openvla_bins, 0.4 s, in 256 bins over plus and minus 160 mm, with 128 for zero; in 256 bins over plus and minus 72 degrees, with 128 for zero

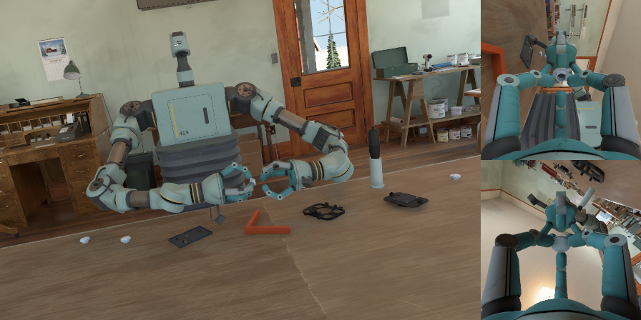R 37 66 1140, 98 -18 9, -14 -23 96, 25, tips 0 -20 132, 18 11 132, -17 11 131. L 60 62 1143, -98 18 -9, -6 -72 -70, 23, tips 0 19 132, 17 -10 133, -17 -9 132. Base. Camera 1247, -15 -96 -24

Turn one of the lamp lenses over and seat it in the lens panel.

128 128 128 128 128 128 18 128 128 128 128 128 128 128 128 128 116 130 127 128 128 128 41 128 128 128 128 128 128 128 128 128 128 128 128
